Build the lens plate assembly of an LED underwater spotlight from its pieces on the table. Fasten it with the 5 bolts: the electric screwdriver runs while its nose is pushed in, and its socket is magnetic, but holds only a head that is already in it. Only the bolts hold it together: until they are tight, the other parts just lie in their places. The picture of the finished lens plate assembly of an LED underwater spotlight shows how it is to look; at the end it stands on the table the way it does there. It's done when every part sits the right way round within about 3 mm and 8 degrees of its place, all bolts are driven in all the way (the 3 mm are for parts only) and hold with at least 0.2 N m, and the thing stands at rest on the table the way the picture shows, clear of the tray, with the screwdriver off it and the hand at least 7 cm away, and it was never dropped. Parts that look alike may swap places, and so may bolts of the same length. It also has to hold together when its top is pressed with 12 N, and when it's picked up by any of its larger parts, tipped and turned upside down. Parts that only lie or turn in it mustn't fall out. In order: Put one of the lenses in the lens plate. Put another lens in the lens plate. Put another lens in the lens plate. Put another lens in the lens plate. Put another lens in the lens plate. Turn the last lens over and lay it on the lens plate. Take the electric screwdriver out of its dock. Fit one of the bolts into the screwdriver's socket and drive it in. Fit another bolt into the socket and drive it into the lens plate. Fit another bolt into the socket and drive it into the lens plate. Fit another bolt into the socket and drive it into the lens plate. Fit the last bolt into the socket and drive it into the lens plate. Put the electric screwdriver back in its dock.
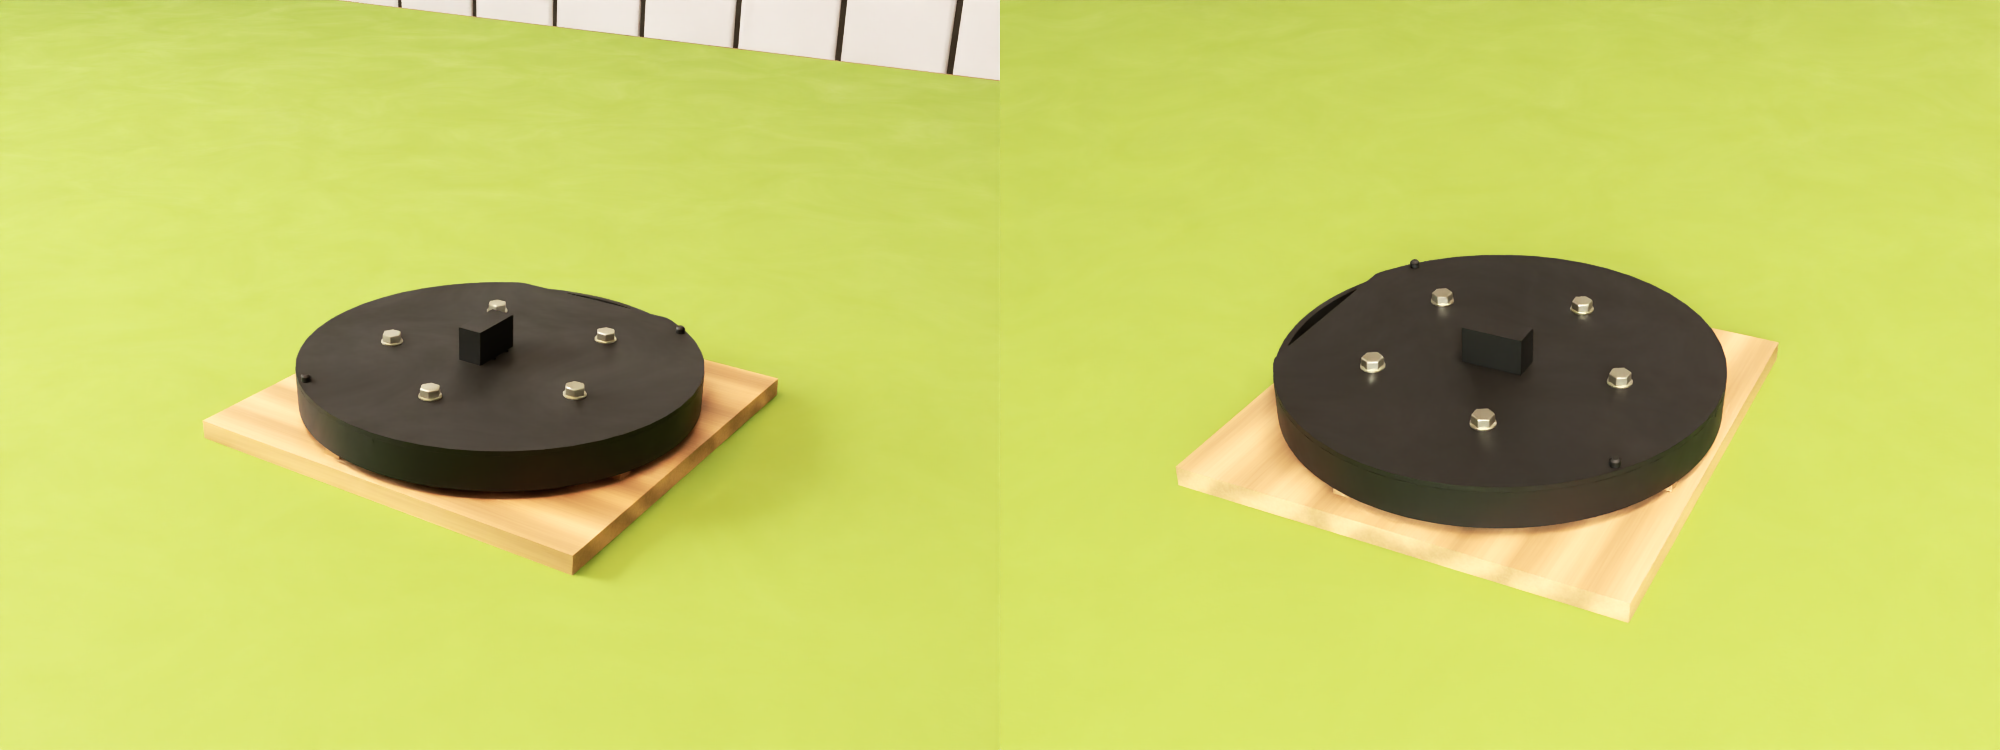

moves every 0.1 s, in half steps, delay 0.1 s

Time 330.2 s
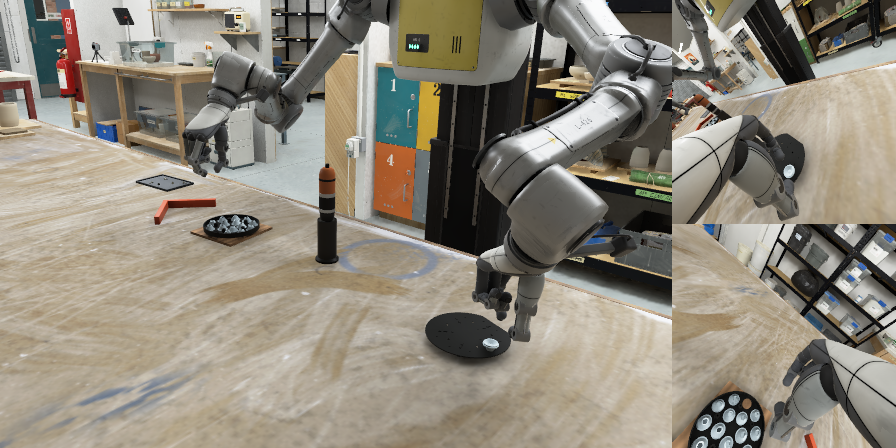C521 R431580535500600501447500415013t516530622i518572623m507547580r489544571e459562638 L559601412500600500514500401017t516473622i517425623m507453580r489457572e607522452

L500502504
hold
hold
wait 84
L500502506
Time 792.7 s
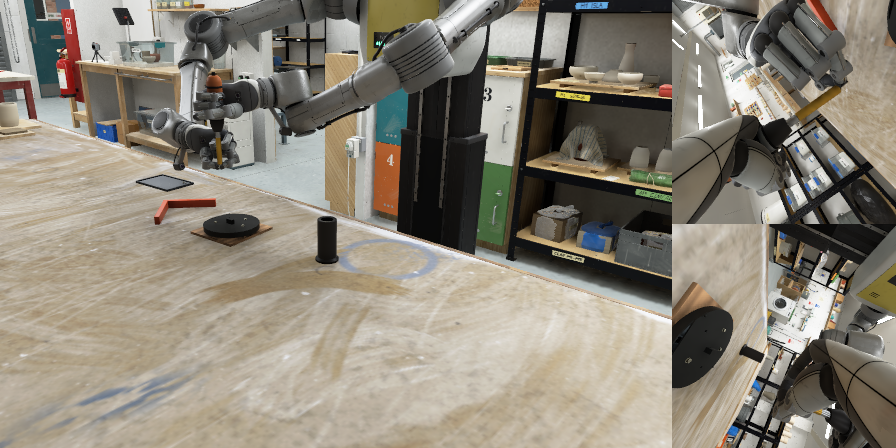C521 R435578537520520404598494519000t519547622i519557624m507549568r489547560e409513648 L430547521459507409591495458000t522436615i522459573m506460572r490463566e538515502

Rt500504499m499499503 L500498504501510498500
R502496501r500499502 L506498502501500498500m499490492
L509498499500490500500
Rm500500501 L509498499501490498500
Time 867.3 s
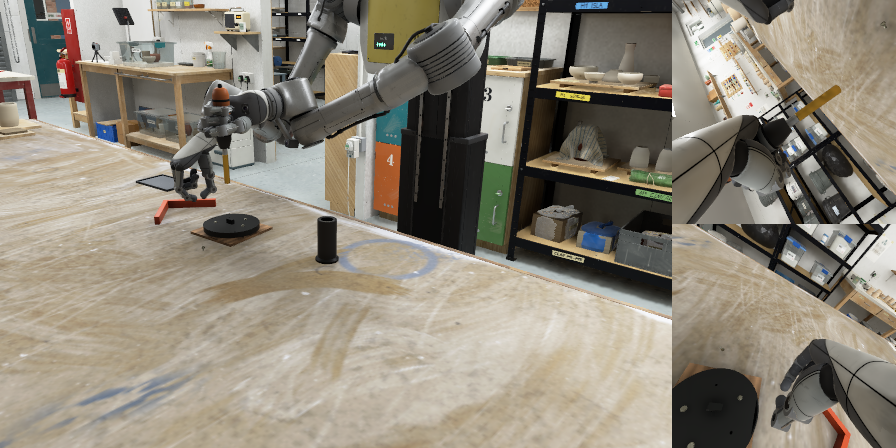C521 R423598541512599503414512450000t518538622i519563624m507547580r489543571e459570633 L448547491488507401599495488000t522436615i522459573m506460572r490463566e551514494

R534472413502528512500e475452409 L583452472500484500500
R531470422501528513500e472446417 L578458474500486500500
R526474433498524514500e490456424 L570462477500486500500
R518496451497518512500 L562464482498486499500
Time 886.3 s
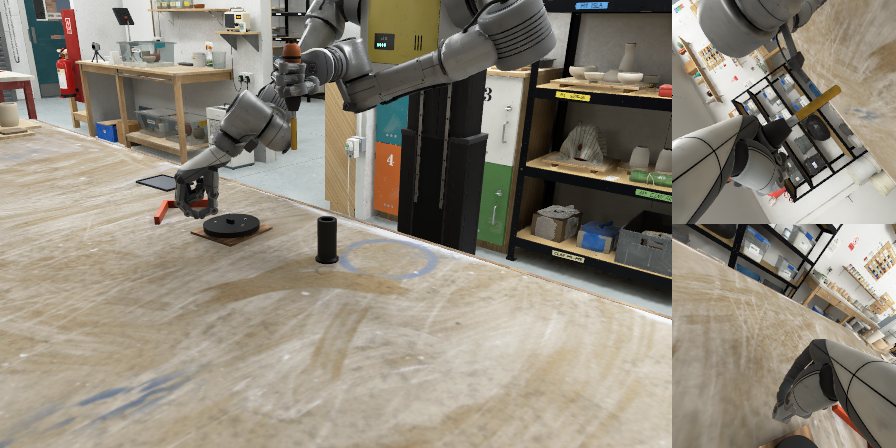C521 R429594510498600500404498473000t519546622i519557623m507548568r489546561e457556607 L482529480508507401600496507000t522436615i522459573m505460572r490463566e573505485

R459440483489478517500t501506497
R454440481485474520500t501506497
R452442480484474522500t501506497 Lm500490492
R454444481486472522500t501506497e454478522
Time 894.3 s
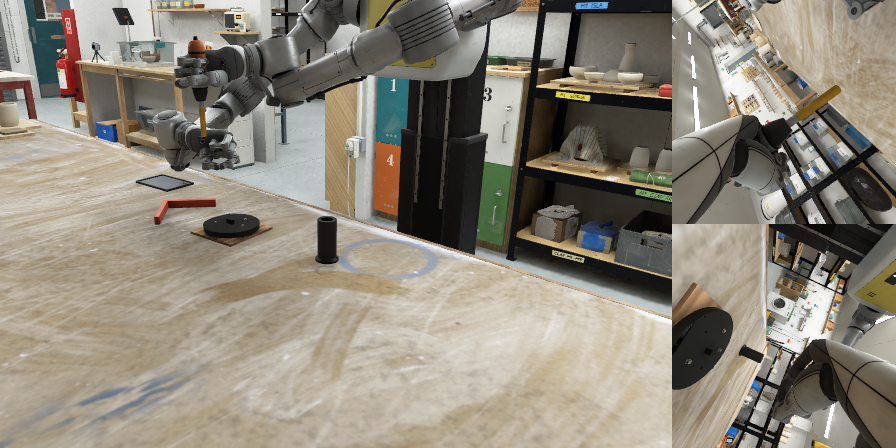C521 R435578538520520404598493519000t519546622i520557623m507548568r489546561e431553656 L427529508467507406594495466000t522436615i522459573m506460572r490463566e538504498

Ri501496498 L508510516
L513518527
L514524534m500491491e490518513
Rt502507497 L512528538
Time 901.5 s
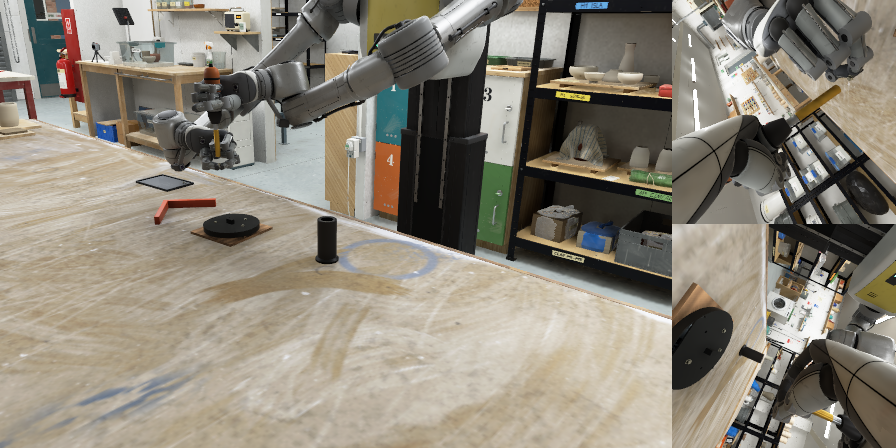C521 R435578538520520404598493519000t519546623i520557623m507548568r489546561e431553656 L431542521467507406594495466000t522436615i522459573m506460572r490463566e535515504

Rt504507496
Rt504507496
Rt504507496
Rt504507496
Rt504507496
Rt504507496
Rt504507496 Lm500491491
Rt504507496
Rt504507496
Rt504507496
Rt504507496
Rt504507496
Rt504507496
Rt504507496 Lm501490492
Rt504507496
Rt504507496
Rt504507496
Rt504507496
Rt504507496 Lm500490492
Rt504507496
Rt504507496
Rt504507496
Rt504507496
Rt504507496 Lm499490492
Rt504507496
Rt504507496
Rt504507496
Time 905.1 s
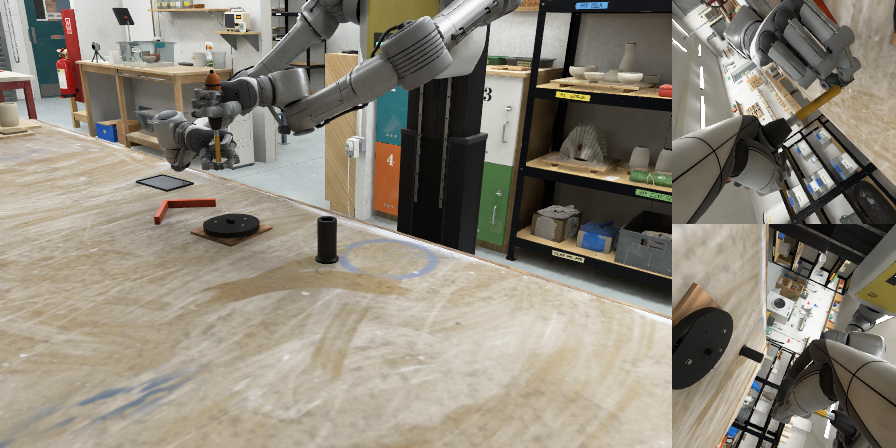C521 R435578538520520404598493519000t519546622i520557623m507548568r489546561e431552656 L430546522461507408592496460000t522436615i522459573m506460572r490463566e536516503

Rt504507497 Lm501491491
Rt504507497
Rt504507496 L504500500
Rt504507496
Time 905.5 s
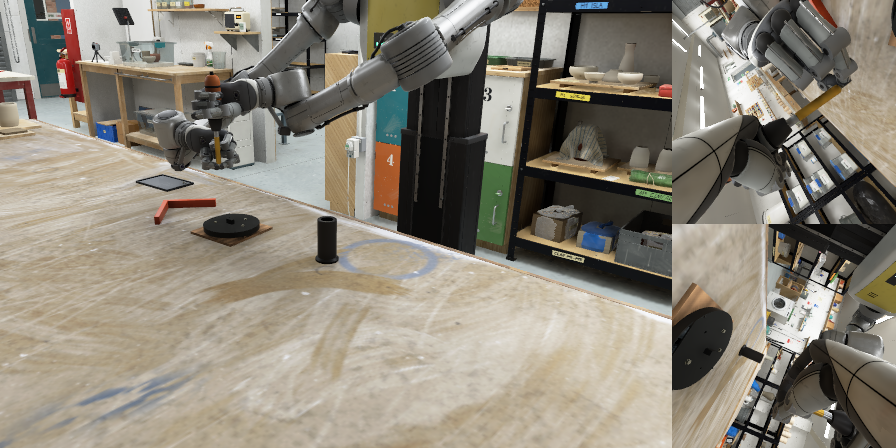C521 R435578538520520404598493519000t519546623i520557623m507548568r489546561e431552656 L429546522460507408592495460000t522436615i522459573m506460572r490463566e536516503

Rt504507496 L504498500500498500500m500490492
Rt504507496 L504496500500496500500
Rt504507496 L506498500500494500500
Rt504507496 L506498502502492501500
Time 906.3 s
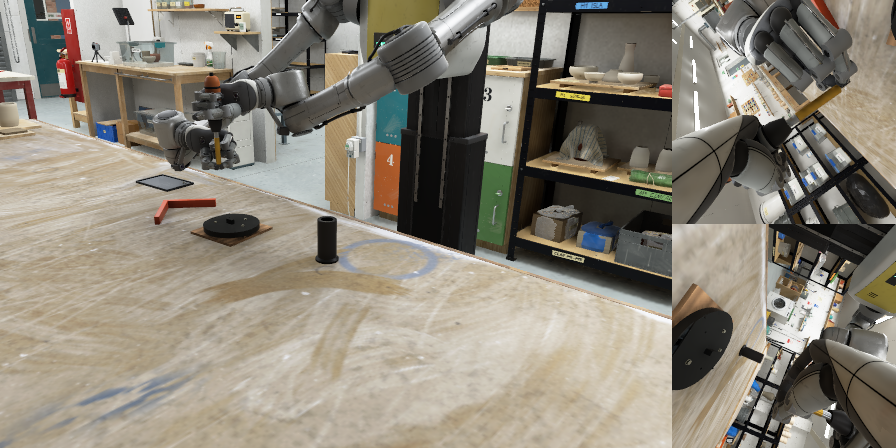C521 R435578538520520404598493519000t519546622i520557623m507548568r489546561e431552656 L430547521466507406594495465000t522436615i522459573m506460572r490463566e535517505

Rt504507496 L503498499500504500500
Rt504507496 L500498500502510501500
R503498499t504507496 L497498501501514503500m499490492e510486487
Rt504507496 L498498504499516502500
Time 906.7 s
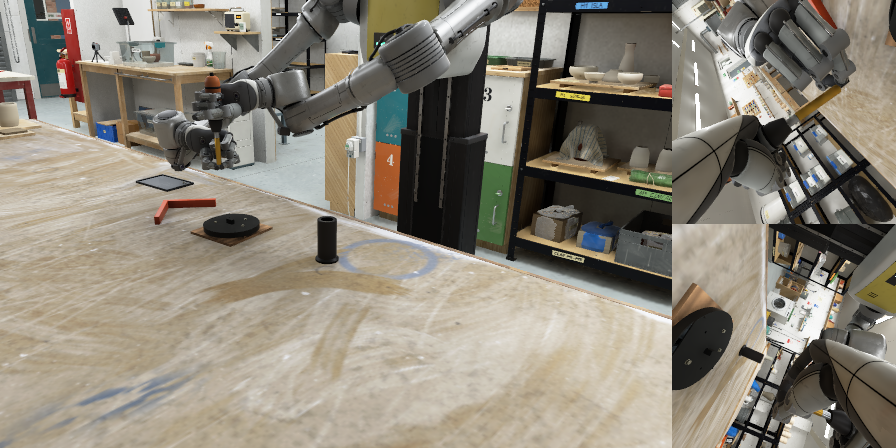C521 R435578538520520404598493519000t519546622i520557623m507548568r489546561e431553656 L430547521462507408592495461000t522436615i522459573m506460572r490463566e536516503

Rt504507496 L498498504500514500500
Rt504507496
Rt504507496 L504498500502496501500
Rt504507497 L507498499502488501500
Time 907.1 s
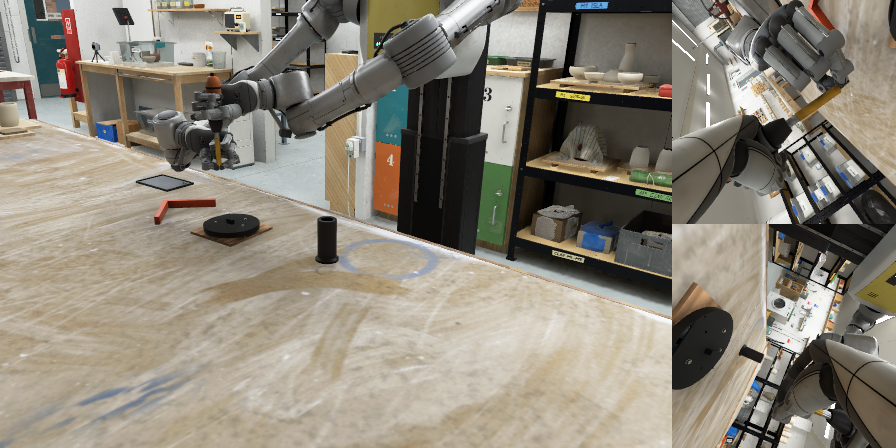C521 R435578537520520404598493519000t519546622i520557623m507548568r489546561e431553656 L429547522455507411589495455000t522436615i522459573m505460572r490463566e537515502

Rt504507497
Rt504507497 L504498502500496500500m500490492
Rt504507496
Rt504507496
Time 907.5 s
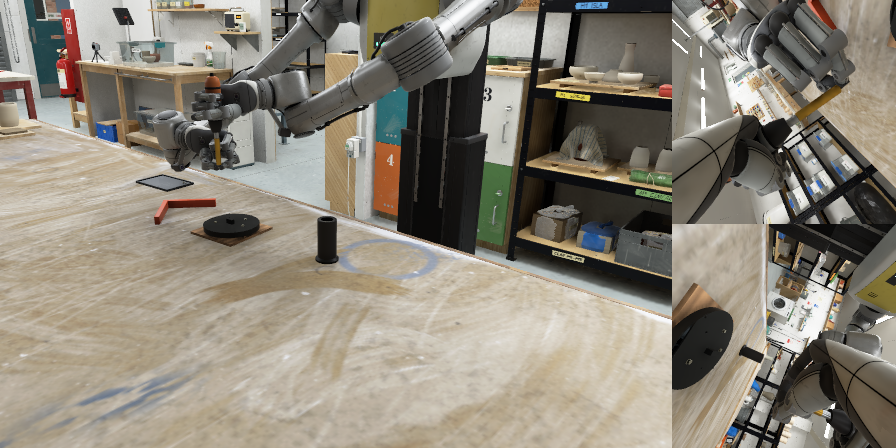C521 R435578538520520404598493519000t519546623i520557623m507548568r489546561e431553656 L429547522460507409591495460000t522436615i522459573m506460572r490463566e536516503

Rt504507496
Rt504507496 Lm501490492
Rt504507497 L504496502
Rt504507497 L504494502
Rt504507497 L504490502
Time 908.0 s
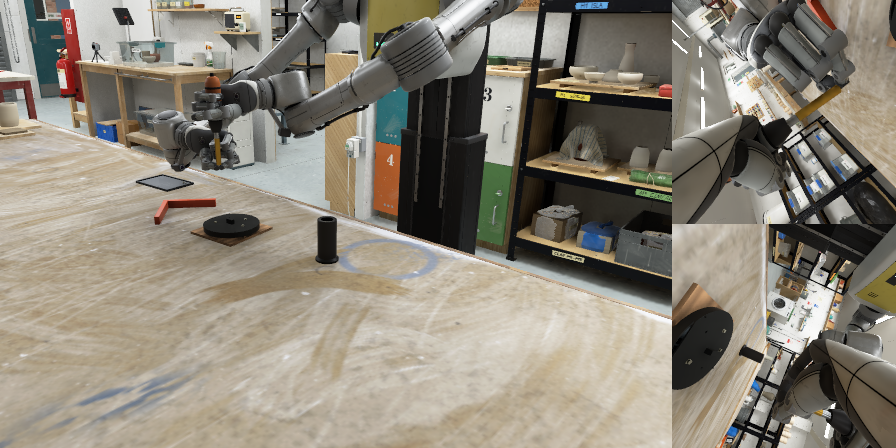C521 R435578538520520404598493519000t519546622i520557623m507548568r489546561e431553656 L430547522460507409591495460000t522436615i522459573m506460572r490463566e536516503

Rt504507496 L504488502
Rt504507496 L504486502
Rt504507496 L503484499
R504498502t503507497 L503484499
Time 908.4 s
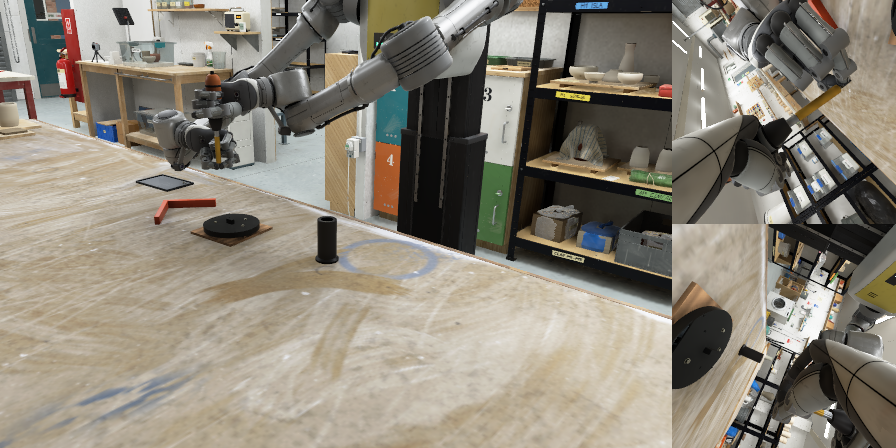C521 R435578537520520404598493519000t519547622i520557623m507548568r489546561e431553656 L430545522460506409591495460000t522436615i522459573m506460572r490463566e536515503

R504498502t500504499i501495498 L503484499m500491491
Rt500505498i501495497 L504486502
Rt500506498i501494497 L504488502
Rt500506498 L502492501m499490492
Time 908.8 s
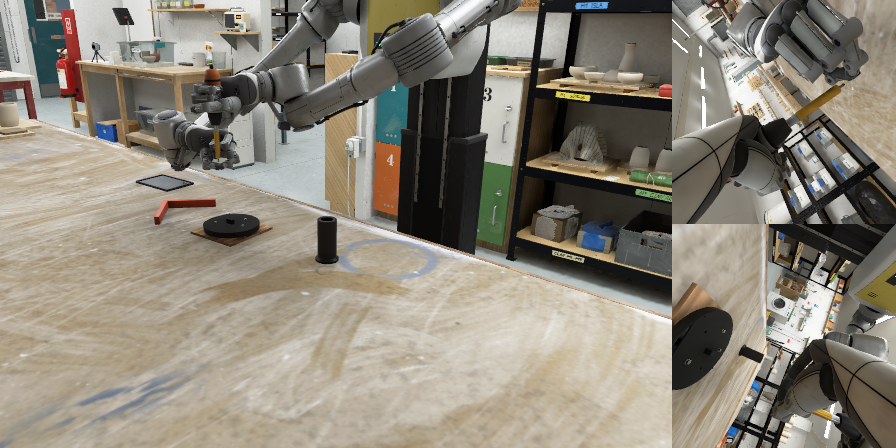C521 R435578538520520404598493519000t519547622i520556623m507548568r489546561e431553656 L430543522460506409591496460000t522436615i522459573m506460572r490463566e536514502

Rt500506498
Rt500506498
Rt500506498
Rt500506498
Rt500505498
Rt500505498i501494497 L504496500
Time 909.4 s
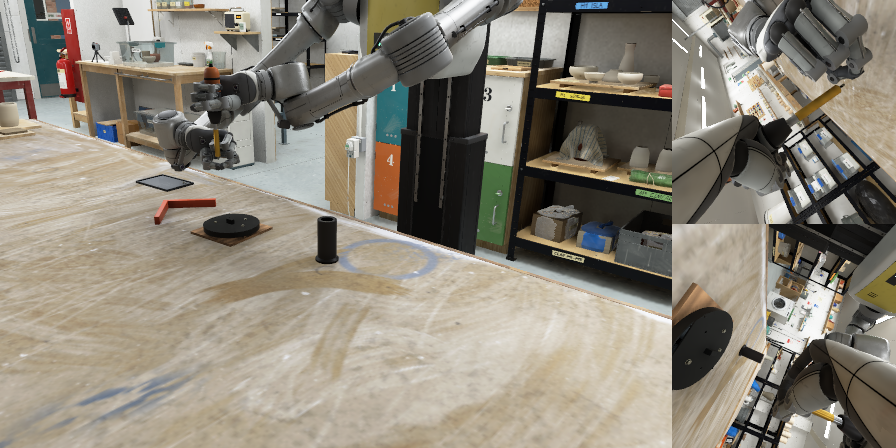C521 R435578538520520404598493519000t519548622i520557623m507548568r489546561e431553656 L429542522460506409591496460000t522436615i522459573m506460572r490463566e536514502

Rt500505498
Rt500505498 Lm500490492
Rt500505498
Rt500505498
Rt500505498
Rt500505498
Rt500505498
Rt500505498 Lm501490491
Rt500505498
Rt500505498
Rt500505498
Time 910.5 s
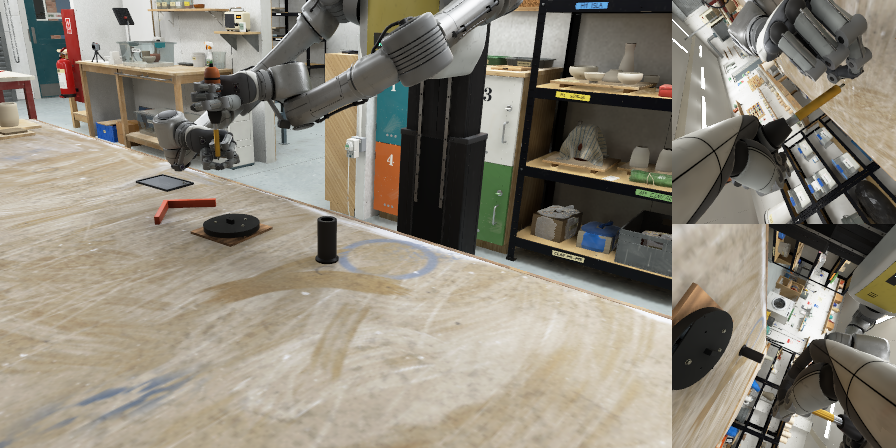C521 R435578538520520404598493519000t519548622i520557623m507548568r489546561e431553656 L429542522460506409591496460000t522436615i522459573m506460572r490463566e536514502

Rt500505498
Rt500505498
Rt500505498 Lm500490492
Rt500505498
Rt500505498
Rt500505498
Rt500505498
Rt500505498 Lm499490492
Rt500505498
Rt500505498
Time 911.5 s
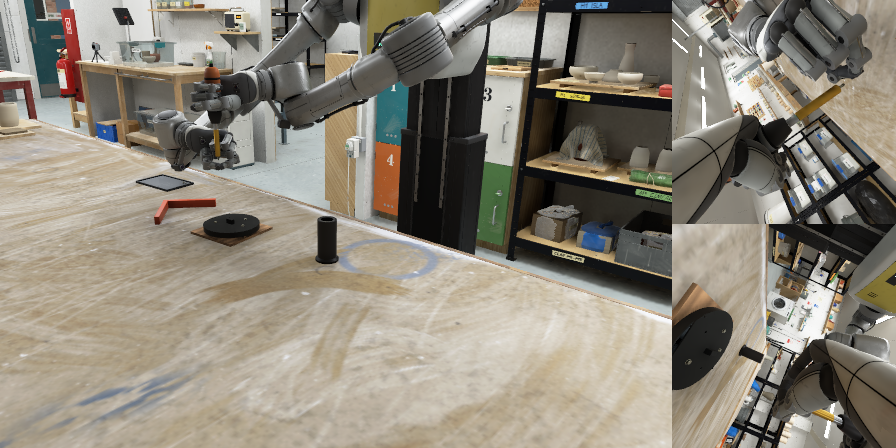C521 R435578538520520404598493519000t519548622i520557623m507548568r489546561e431553656 L429542522460506409591496460000t522436615i522459573m506460572r490463566e536514502

Rt500505498
Rt500505498
Rt500505498
Rt500505498
Rt500505498
Rt500505498
Rt500505498
Rt500505498 Lm500490491
Rt500505498
Rt500505498
Rt500505498
Rt500505498 Lm501490492
Rt500505498
Rt500505498
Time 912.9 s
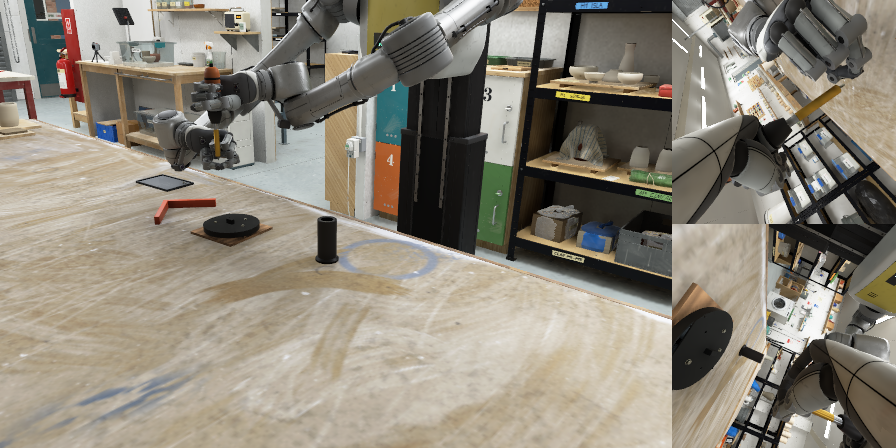C521 R435578538520520404598493519000t519548622i520557623m507548568r489546561e431553656 L429542522460506409591496460000t522436615i522459573m506460572r490463566e536514502

Rt500505498
Rt500505498
Rt500505498
Rt500505498 Lm500490492
Rt500505498
Rt500505498
Rt500505498
Rt500505498
Rt500505498 Lm499490491
Rt500505498
Rt500505498
Rt500505498
Rt500505498
Rt500505498
Rt500505498
Rt500505498 Lm500490492
Rt500505498
Rt500505498
Rt500505498
Rt500505498
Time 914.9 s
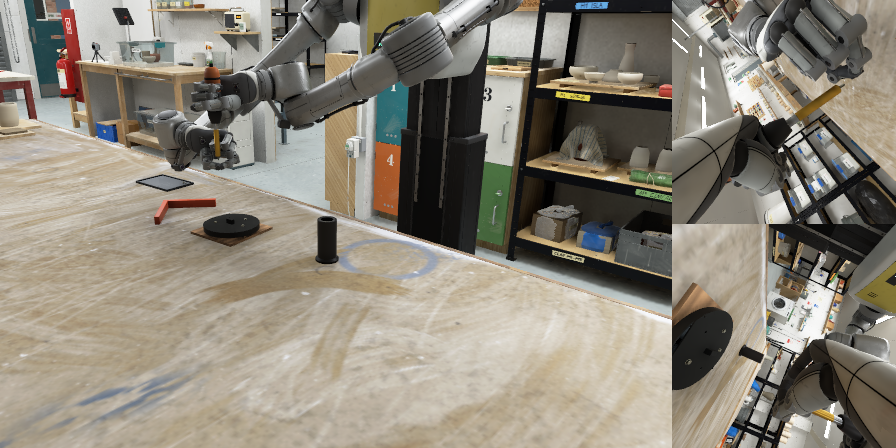C521 R435578538520520404598493519000t519548622i520557623m507548568r489546561e431553656 L429542522460506409591496460000t522436615i522459573m506460572r490463566e536514502

Rt500505498 Lr500492492
Rt500505498
Rt500505498
Rt500505498 Lr499492493
Rt500505498
Rt500505498
Rt500505498 Lm501490492
Rt500505498
Rt500505498
Rt500505498
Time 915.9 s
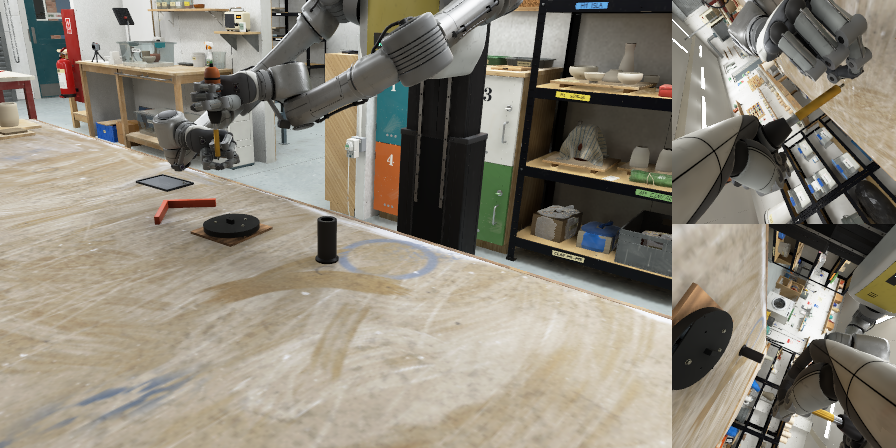C521 R435578538520520404598493519000t519548622i520557623m507548568r489546561e431553656 L429542522460506409591496460000t522436615i521459573m506460572r490463566e536514502

Rt500505498
Rt500505498 Lm500490492
Rt500505498
Rt500505498
Rt500505498 Li500491488
Rt500505498 Lm499490492
Rt500505498
Rt500505498
Rt500505498
Rt500505498
Rt500505498
Rt500505498
Rt500505498
Rt500505498
R503496503t500504498i501495497m500500501r500500501
R502494512t499499499i500499499m500498503r500498504 Lm500490492
R497488523t499493500i500504500m499499508r500499507 Li501492488
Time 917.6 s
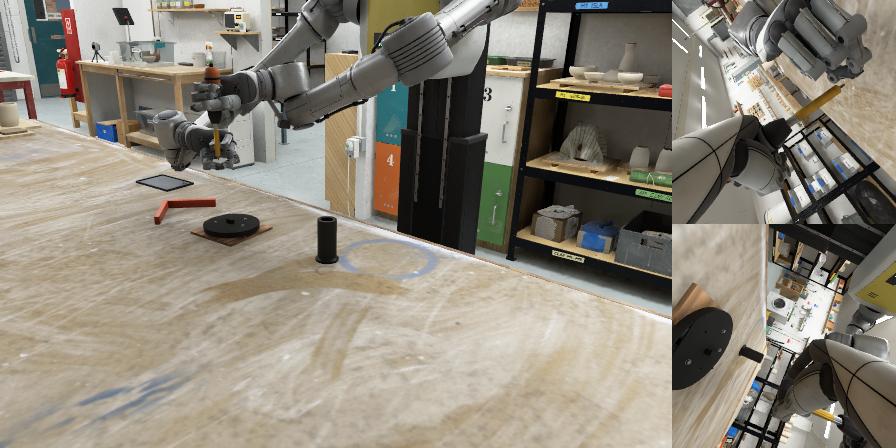C521 R435578538520520404598493519000t519548622i520557623m507548568r489546561e431552657 L429542522460506409591496460000t522436615i521459573m506460572r490463566e536514502

R493484536t498491501i499506501m499499510r500498509
R489478537501504498500t499493501
R483474525500514494500m500501505r500499504 Lr499492494
R476470505500522489500m500501502 Lm501490491
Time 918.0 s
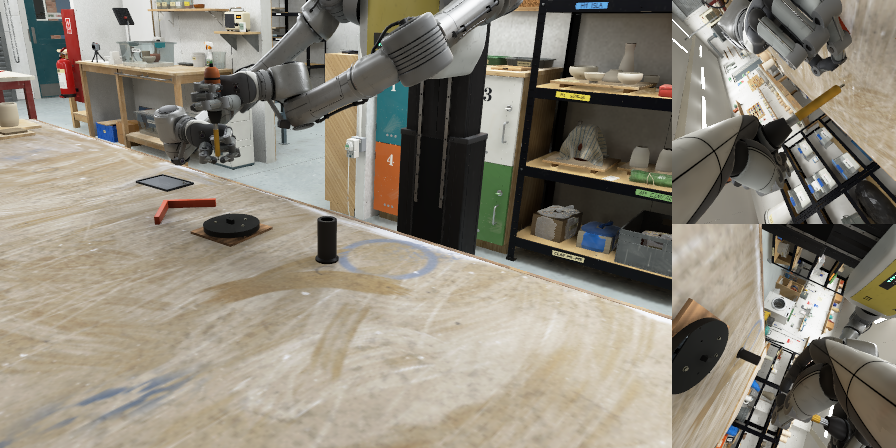C521 R432574544518521404598492517000t518539623i519563624m506546578r489544570e430551665 L429542522460506409591496460000t522436615i522459573m506460572r490463566e536514502

R474472485499528487500
R471472471500532485500
R471476466501534483500
R471478471501534483500
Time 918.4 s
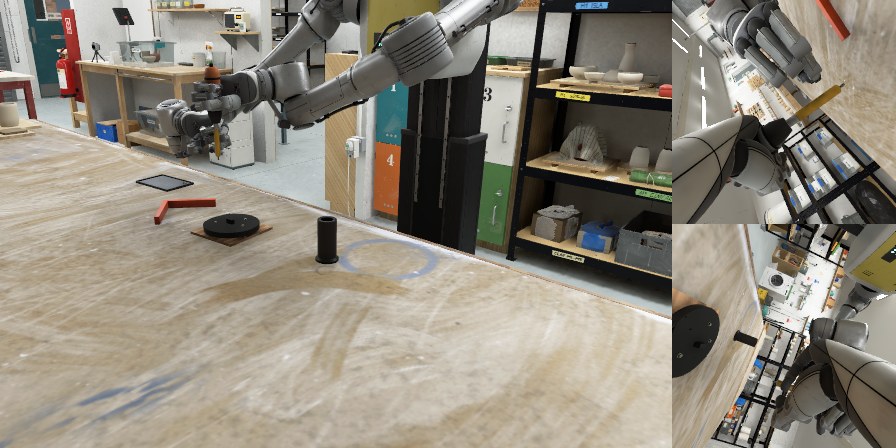C521 R426569541500520402598482496000t518539623i519563624m507547580r489544571e433554667 L429542521460506409591496460000t522436615i522459573m506460572r490463566e536514502

R471482477501534481500
R471482481501532481500
R468484482502532479500 Lm500490492
R468486484502532479500
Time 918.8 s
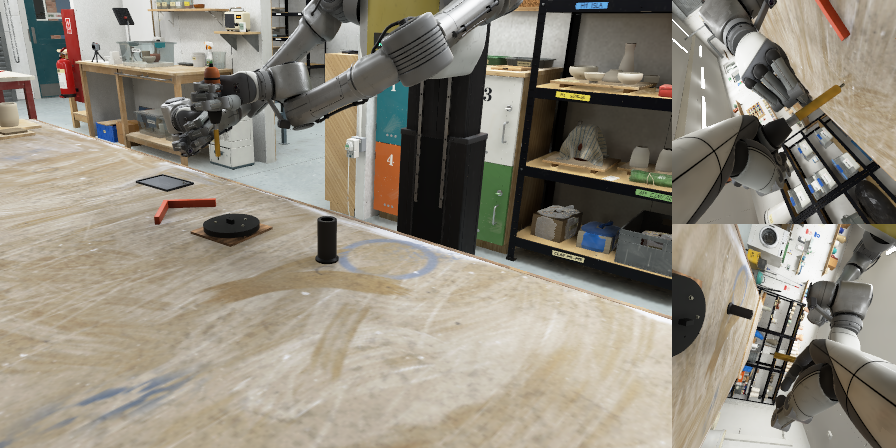C521 R418566536481523405591469474000t518539623i519563624m507547580r489544571e436557667 L429542522460506409591496460000t522436615i522459573m506460572r490463566e536514502

R470490488502532479500
R471492492502530479500 L504500502r500492493
R469492496503530477500 L505508504503498499500
R470496498503528477500 L505518509m499490492e490510509
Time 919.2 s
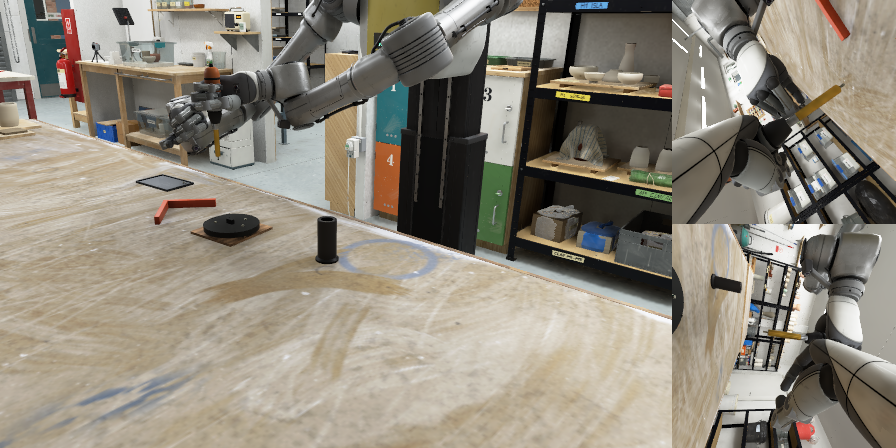C521 R410564534465530411578456454000t518539623i519563624m507547580r489544571e438559668 L430543522460506408591496460000t522436615i522459573m506460572r490463566e536514503

R472498499506528476500 L505530513500496500500r499492493
R474502500506528476500 L506544516500494500500
R476502505506528476500 L508558523502492501500
R476508510506528476500 L510566524502490501500e486548538
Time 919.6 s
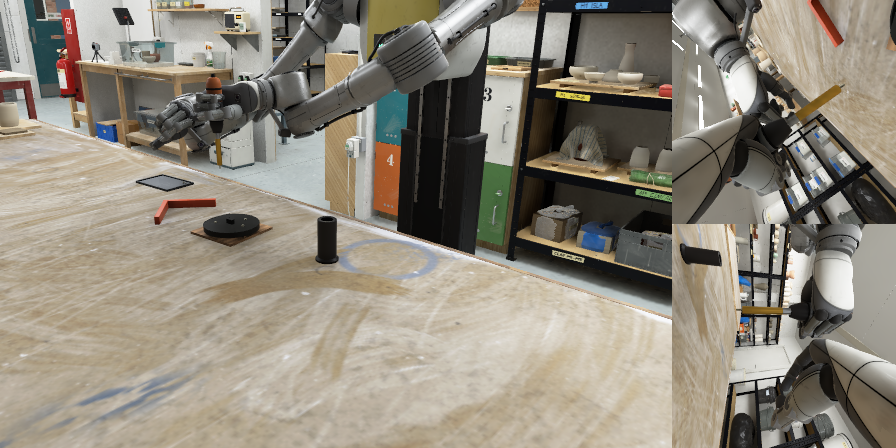C521 R403565534454540421558446439000t518539623i519563624m507547580r489544571e438560669 L430551524463507407593495463000t522436615i522459573m506460572r490463566e534521507

R476508511506528476500 L510566522500492500500
R478512512506526474500 L509562519501492498500
R482514516506526474500 L509558519m500491491
R486514518508524475500 L508548518502496501500e493530527
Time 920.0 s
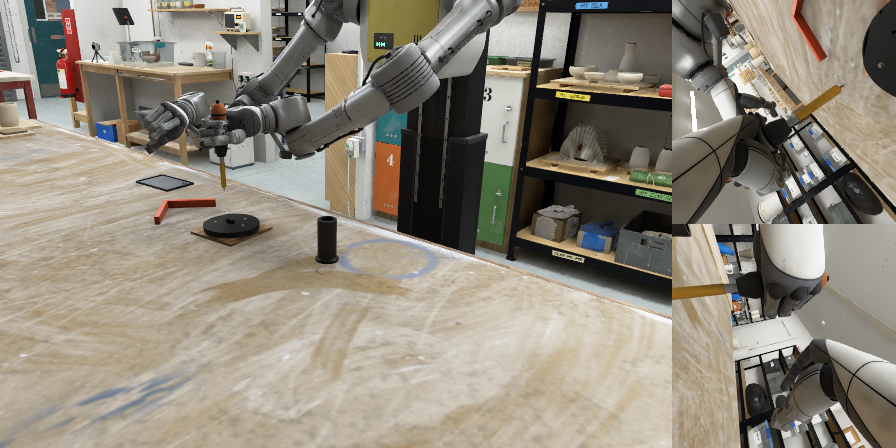C521 R397568537449553432535441427000t518539623i519563624m507547580r489544571e438558671 L432565529469506405595495469000t522436615i522459573m506460572r490463566e532531514

R488518519509524473500 L506544518502498501500
R488518519508524475500 L505538513
R491520522509524473500 L506530507
R494522524511524474500 L506522500
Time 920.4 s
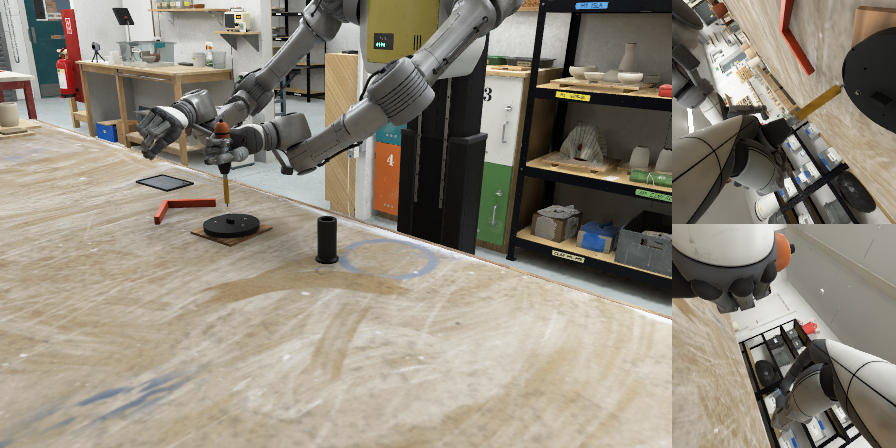C521 R394573541449566445510441420000t518539623i519563624m507547580r489544571e434554674 L432574532471506405595496470000t522436615i522459573m506460572r490463566e532536519

R500524526511524474500e480476507 L504516502
R503526529511524474500 L502508501
R505526530511524474500 Lm501490492
R506526533513522473500
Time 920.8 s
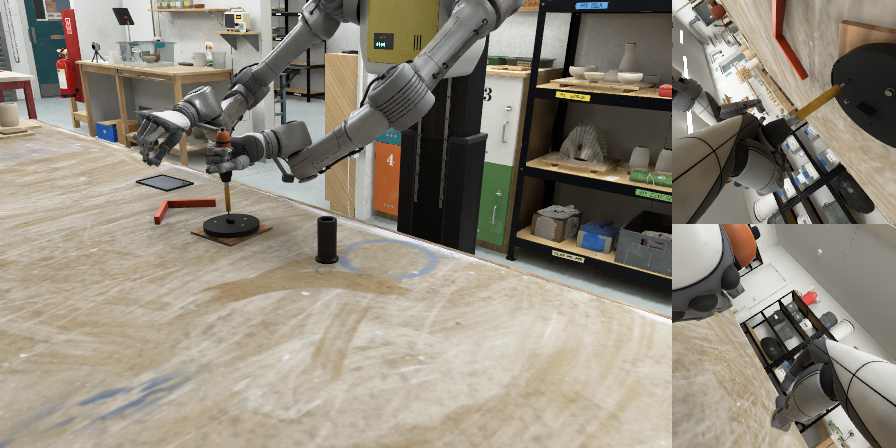C521 R394579547455579458484447416000t518539623i519563624m507547580r489544571e431551676 L432578532470507405595495470000t522436615i522459573m506460572r490463566e532537520

R508526534513522473500
R511526535513522473500
R519530536515522474500
R521528537515520474500 Lm500490492
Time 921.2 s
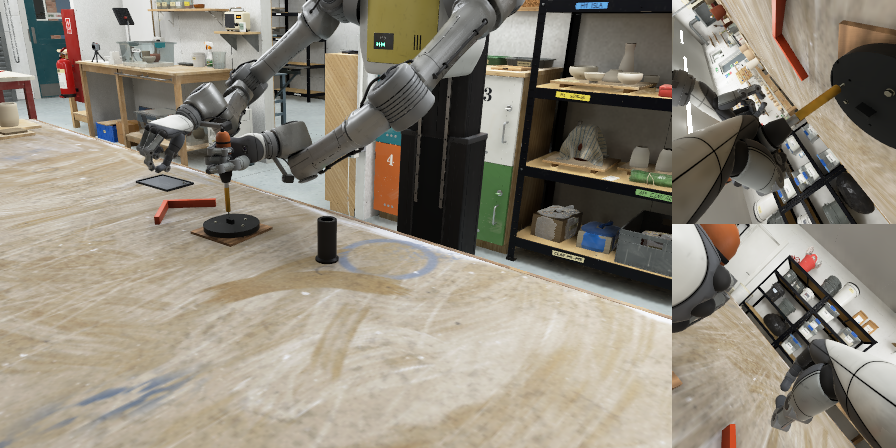C521 R395586555467590472461460417000t518539623i519563624m507547580r489544571e430548678 L432577532470507405595495470000t522436615i522459573m506460572r490463566e532537520

R524526536515518474500
R525524534516518476500
R525520532516516478500
R526516531514514482500e491490501
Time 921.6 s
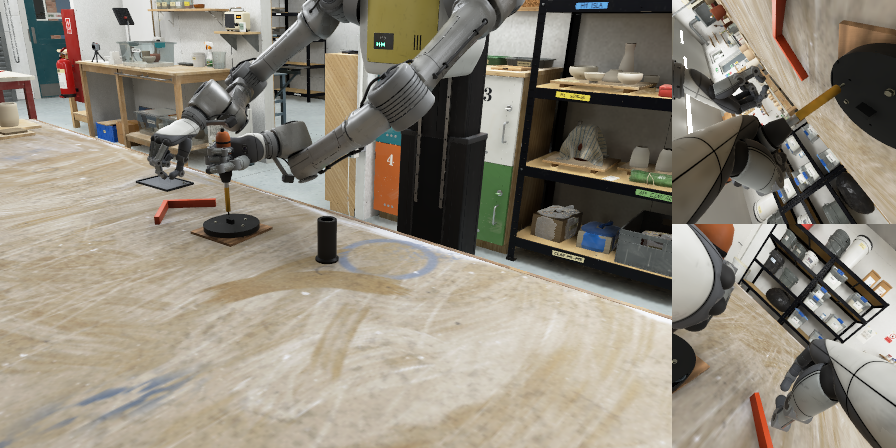C521 R401592563481597486445477420000t518539623i519563624m507547580r489544571e429547679 L432577532470507405595495470000t522436615i522459573m506460572r490463566e532537520

R524514530513514484500
R521512526511512485500 Lm499490492
R519510523510510487500
R518508520509508489500
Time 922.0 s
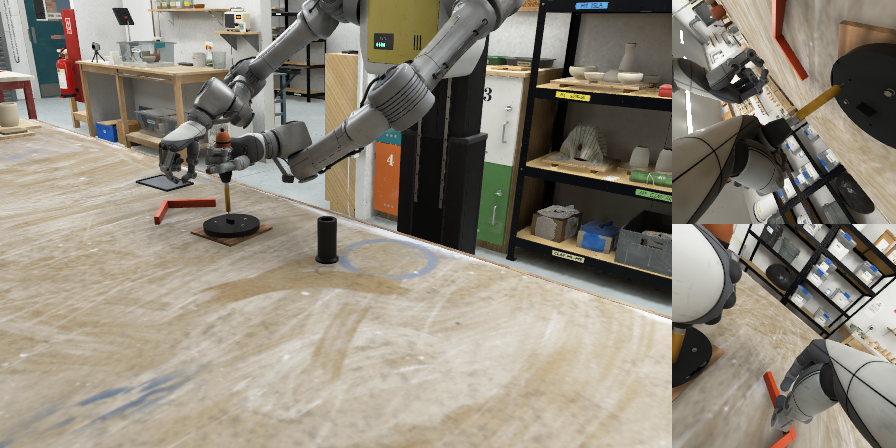C521 R405595569492600495436491424000t518539623i519563624m507547580r489544571e429546680 L432577532470507405595495470000t522436615i522459573m506460572r490463566e532537519

R515506517508506490500
R512504512506506492500
R510502508505504493500
R507500505
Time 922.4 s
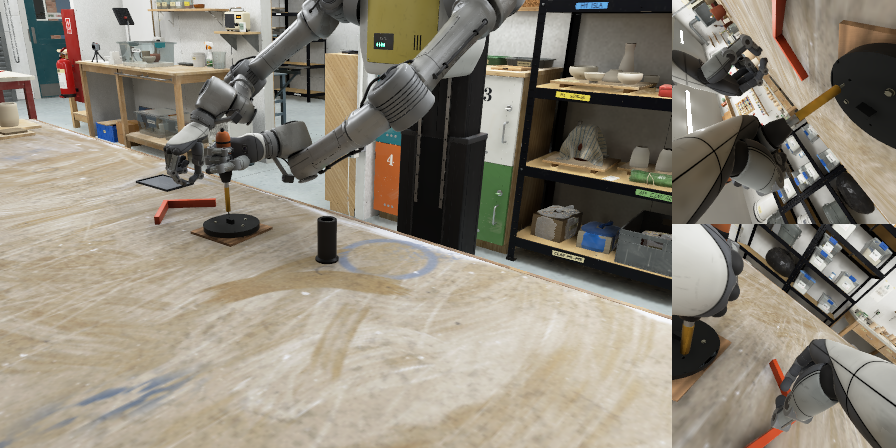C521 R408597572499600500432499427000t518539623i519563624m507547580r489544571e428546681 L432577532470507405595495470000t522436615i522459573m505460572r490463566e532537519

hold
R504498502 Lm500490492
hold
hold
hold
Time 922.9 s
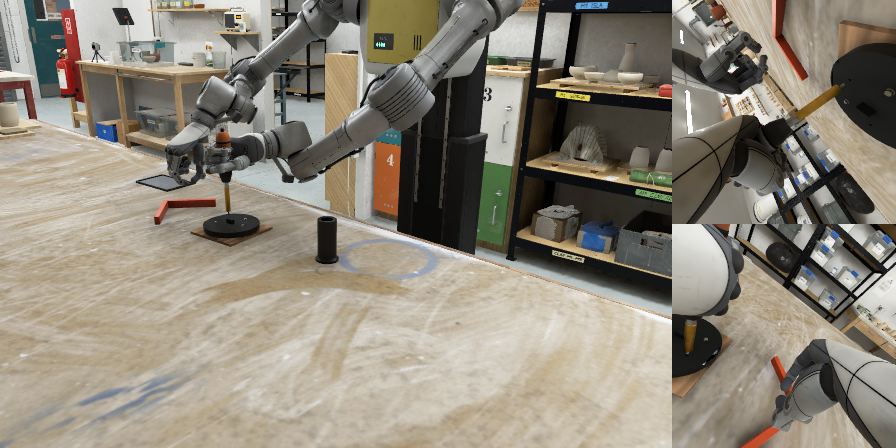C521 R408597573500600501431500427000t518539623i519563624m507547580r489544571e428546681 L432577532470507405595495470000t522436615i522459573m506460572r490463566e532537519

hold
Lm501490491
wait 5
Lm500490492
hold
hold
hold
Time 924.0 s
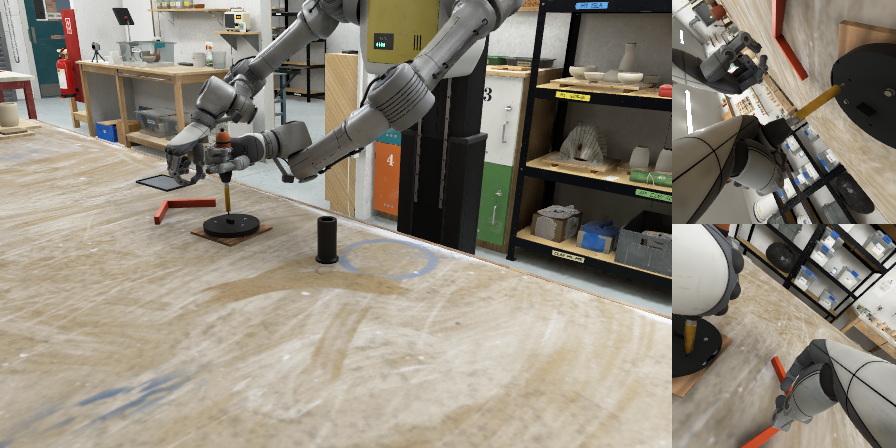C521 R408597573500600501431500427000t518539623i519563624m507547580r489544571e428546681 L432577532470507405595495470000t522436615i522459573m506460572r490463566e532537519

hold
Lm499490492
hold
Lr499492492
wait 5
Lm500490492
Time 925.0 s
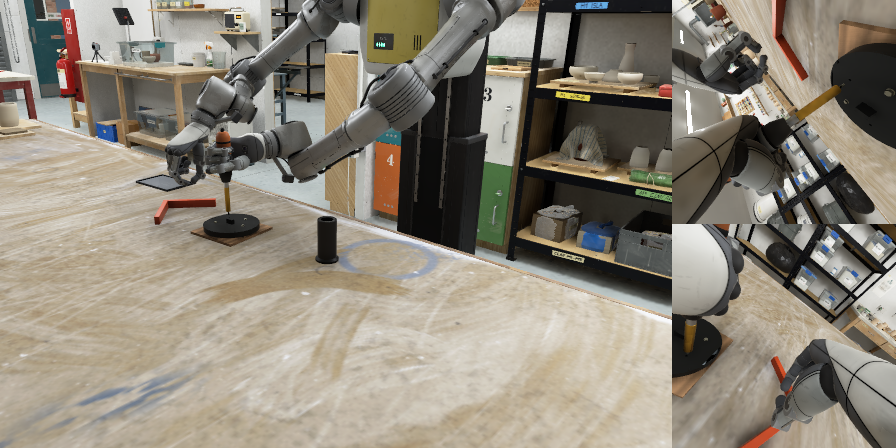C521 R408597573500600501431500427000t518539623i519563624m507547580r489544571e428546681 L432577532470507405595495470000t522436615i522459573m506460572r490463566e532537519

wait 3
Lr500492493
Lm501490491
hold
Lr499492493
hold
